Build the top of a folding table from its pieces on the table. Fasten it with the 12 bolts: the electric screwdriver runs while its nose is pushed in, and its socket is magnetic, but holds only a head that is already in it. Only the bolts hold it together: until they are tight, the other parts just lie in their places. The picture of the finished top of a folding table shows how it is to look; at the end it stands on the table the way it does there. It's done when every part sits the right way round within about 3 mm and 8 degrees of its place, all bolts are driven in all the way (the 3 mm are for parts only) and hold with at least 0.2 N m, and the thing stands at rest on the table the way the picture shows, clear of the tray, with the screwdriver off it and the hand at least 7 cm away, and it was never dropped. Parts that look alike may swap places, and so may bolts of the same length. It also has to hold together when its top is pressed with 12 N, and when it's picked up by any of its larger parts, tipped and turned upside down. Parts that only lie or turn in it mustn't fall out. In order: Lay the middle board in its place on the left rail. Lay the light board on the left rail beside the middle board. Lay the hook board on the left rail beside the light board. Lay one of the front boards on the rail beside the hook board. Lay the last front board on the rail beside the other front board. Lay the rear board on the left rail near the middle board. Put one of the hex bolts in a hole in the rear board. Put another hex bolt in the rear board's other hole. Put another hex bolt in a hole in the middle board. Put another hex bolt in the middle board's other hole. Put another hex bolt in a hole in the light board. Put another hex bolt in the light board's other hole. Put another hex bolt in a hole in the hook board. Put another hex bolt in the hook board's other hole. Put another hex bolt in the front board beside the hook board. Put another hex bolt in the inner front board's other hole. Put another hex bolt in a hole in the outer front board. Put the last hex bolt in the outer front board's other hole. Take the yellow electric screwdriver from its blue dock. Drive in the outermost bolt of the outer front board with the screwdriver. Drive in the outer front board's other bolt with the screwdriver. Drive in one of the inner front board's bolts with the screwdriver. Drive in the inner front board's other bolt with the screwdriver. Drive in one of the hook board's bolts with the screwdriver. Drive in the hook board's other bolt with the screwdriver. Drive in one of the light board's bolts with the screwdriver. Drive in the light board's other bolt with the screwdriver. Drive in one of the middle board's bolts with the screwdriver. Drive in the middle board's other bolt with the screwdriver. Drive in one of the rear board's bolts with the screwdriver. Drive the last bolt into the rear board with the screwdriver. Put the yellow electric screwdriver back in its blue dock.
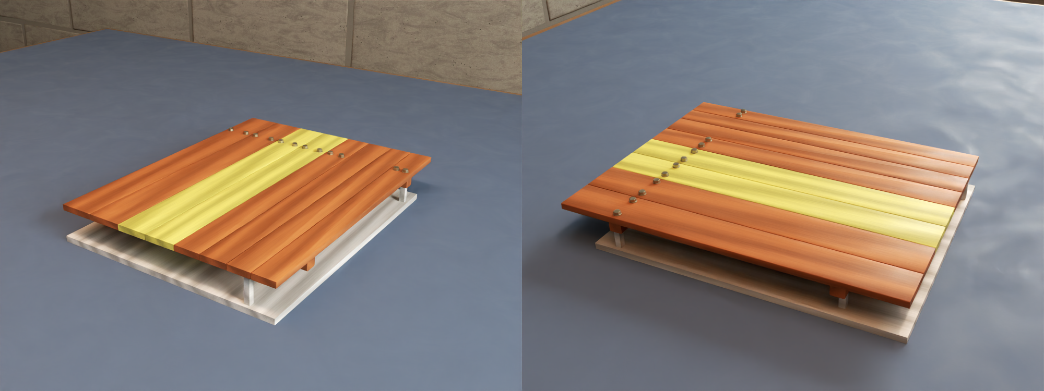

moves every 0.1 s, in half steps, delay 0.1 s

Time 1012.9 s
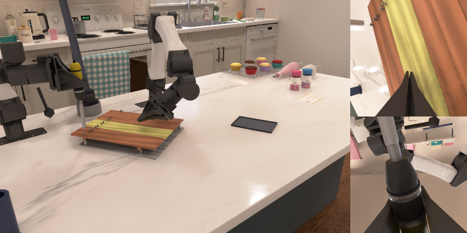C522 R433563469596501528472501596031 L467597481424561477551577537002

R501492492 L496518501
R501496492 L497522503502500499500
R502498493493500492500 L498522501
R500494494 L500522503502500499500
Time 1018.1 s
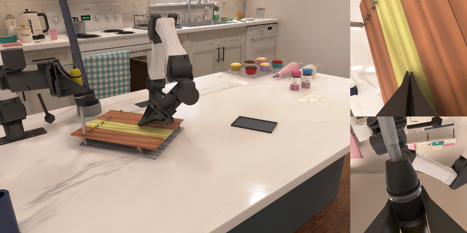C522 R433568468596500527473502596031 L467602481425562477552577538002

hold
hold
hold
hold
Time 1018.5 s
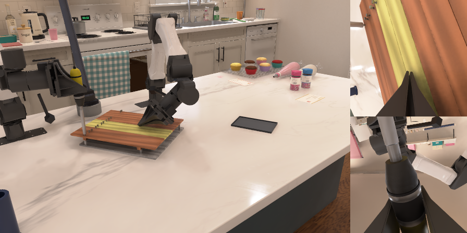C522 R433568468596500527473502596031 L467602481425562477552577538002

hold
hold
hold
hold
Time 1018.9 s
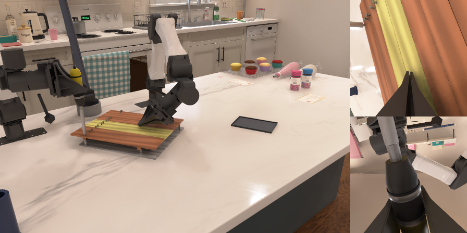C522 R433568468596500527473502596031 L467602481425562477552577538002

R502494499499500498500
R500502497500500500500
R497512497503502503500
R496524501507502508500
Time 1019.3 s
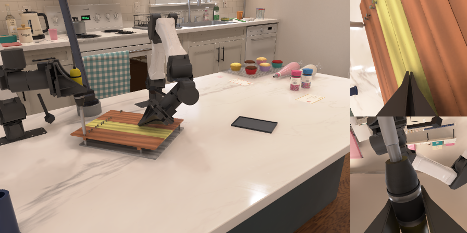C522 R433568468596500527473502596031 L467602481425562477552577538002

R493538501512502511500
R490552503516502515500
R487562506518502518500
R487568509521502521500
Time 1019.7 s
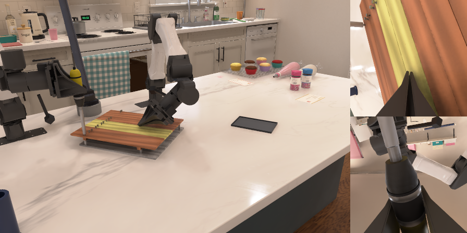C522 R432569468596500527473501596031 L467602481425562477552577538002

R485570510
R484568512521502521500
R484568509
hold
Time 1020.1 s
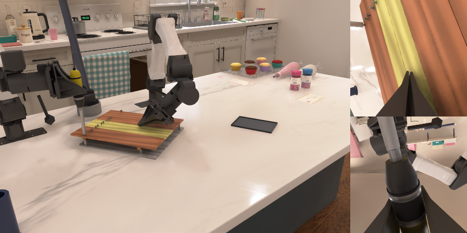C522 R432569468596500527473501596031 L467602481425562477552577538002

R485568510
hold
hold
hold
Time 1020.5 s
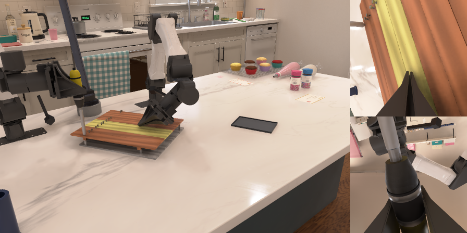C522 R432569468596500527473502596031 L467602481425562477552577538002

R487570509
hold
hold
hold
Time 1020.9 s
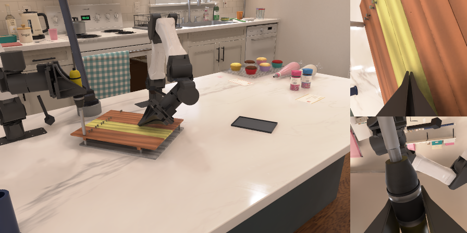C522 R432570468596500527473501596031 L467602481425562477552577538002

R487568509
R487570509
hold
hold
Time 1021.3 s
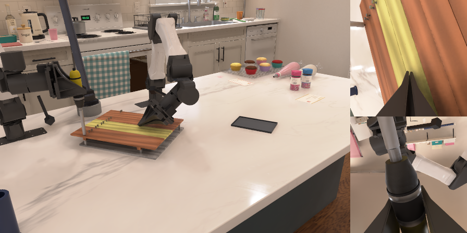C522 R432570468596500527473501596031 L467602481425562477552577538002

R487568509
hold
hold
hold
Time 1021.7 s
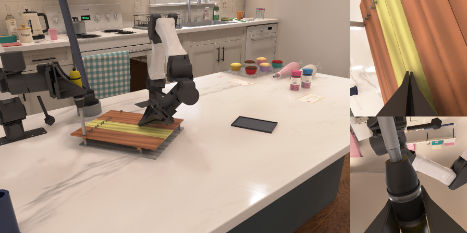C522 R432570468596500527473501596031 L467602481425562477552577538002

hold
R487570509
hold
hold
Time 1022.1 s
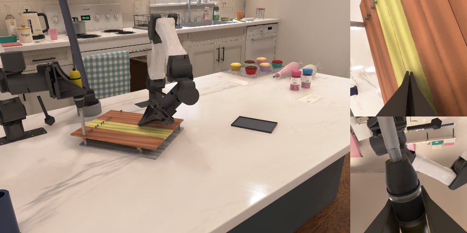C522 R432570468596500527473501596031 L467602481425562477552577538002

hold
R487570509
hold
hold
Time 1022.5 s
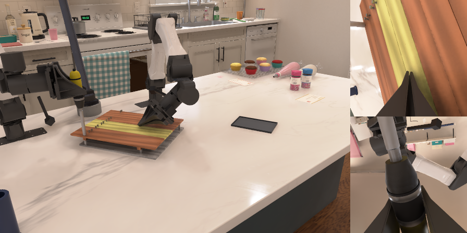C522 R432571468596500527473501596031 L467602481425562477552577538002

hold
R487570509
hold
hold
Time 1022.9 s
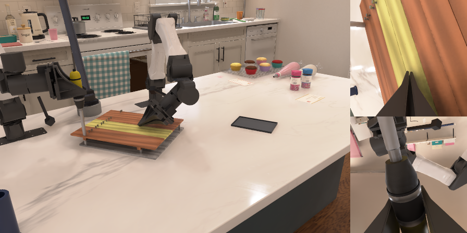C522 R432571468596500527473501596031 L467602481425562477552577538002

hold
hold
hold
hold
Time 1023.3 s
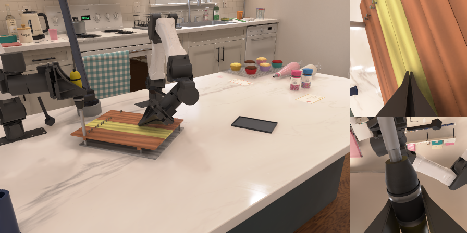C522 R432571468596500527473501596031 L467602481425562477552577538002

hold
hold
hold
hold
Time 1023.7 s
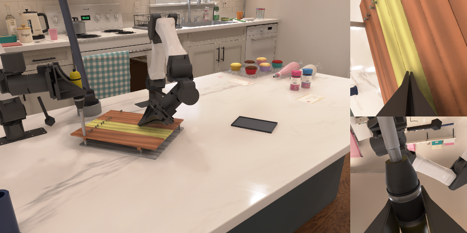C522 R432571468596500527473501596031 L467602481425562477552577538002

hold
hold
hold
hold
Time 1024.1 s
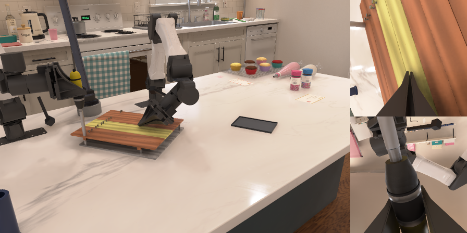C522 R432571468596500527473501596031 L467602481425562477552577538002

hold
hold
hold
R487564509520502523500
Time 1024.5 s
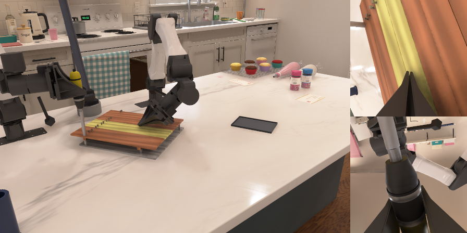C522 R432571468596500527473501596031 L467602481425562477552577538002

R485554507517502520500
R490542503514504517500
R494524500508504509500
R498506494501502504500
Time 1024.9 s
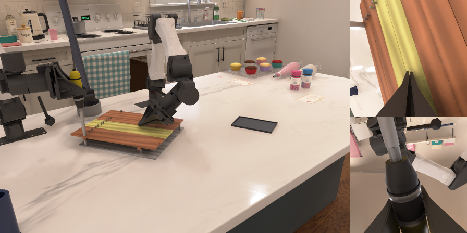C522 R432569468596499527473503596031 L467602481425562477552577538002

R502486493495502497500
R505468488488504492500
R507454486484504487500
R508440485480504483500
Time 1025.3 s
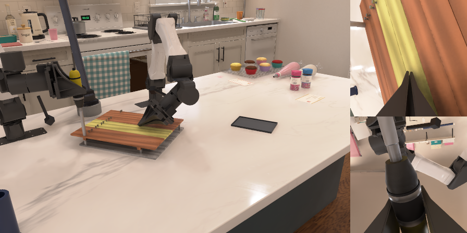C522 R432569468596499527473503596031 L467602481425562477552577538002

R508430485477504480500
R507424484475504477500
R507426486475504477500
R506444492
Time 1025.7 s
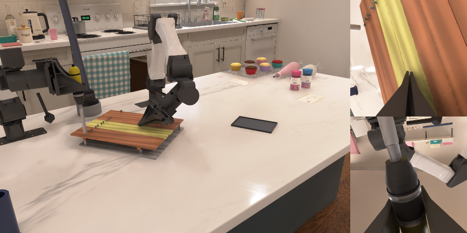C522 R432564467596497527473508596031 L467602481425562477552577538002

R506460498487502488500
R507468502492500491500
R508474509495500494500
R508478512497500497500
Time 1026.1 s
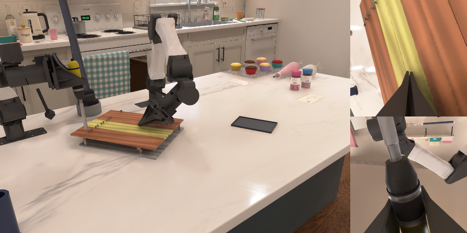C522 R433562468596495528473511596031 L467602481425562477552577538002

R510480518499500498500
R512480516497502497500
R509476513495502494500
R508472506
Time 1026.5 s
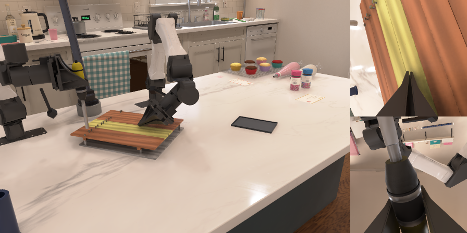C522 R434564472596500528472504596031 L467602481425562477552577538002

hold
R504470499491500489500
hold
hold
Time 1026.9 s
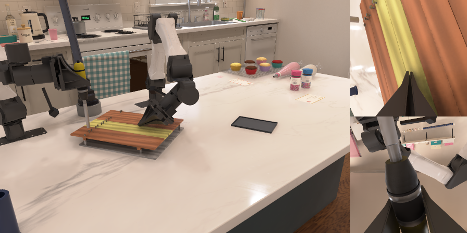C522 R434565473596500528472503596031 L467602481425562477552577538002

hold
hold
hold
hold
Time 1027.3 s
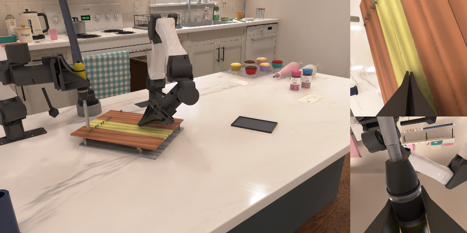C522 R434565473596500528472503596031 L467602481425562477552577538002

hold
hold
hold
hold
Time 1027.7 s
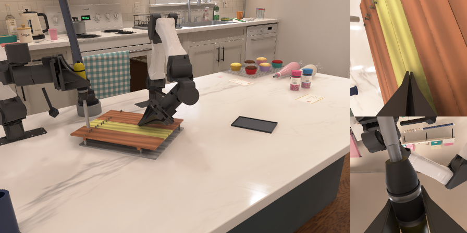C522 R434565473596500528472503596031 L467602481425562477552577538002

R505470496
R505476496494500490500
R506480498
R504486499493500492500
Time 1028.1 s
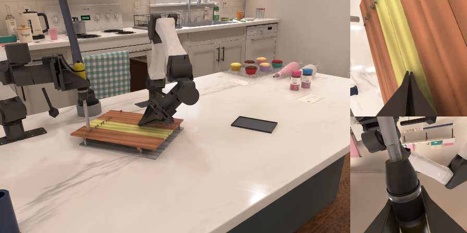C522 R434565473596500528472503596031 L467602481425562477552577538002

R503490497495500494500
R504492499
R504492502496500493500
R503490500
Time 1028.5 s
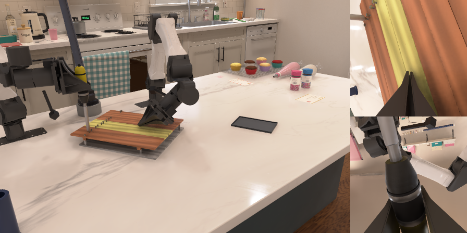C522 R435567473596501528472501596031 L467602481425562477552577538002

R502492499496500495500
R500492497497500497500
R502492496
R501492502
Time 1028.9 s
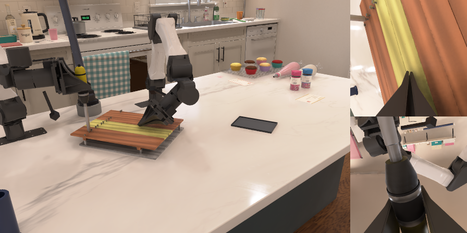C522 R435567473596500528472501596031 L467602481425562477552577538002

R501492504
R497492503
R496494501
R497496497
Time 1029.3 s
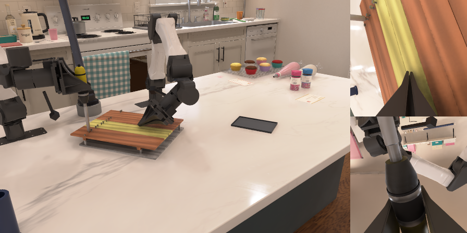C522 R434568473596500527473501596031 L467602481425562477552577538002

R499496496
R500492494
R503490495
R506488495
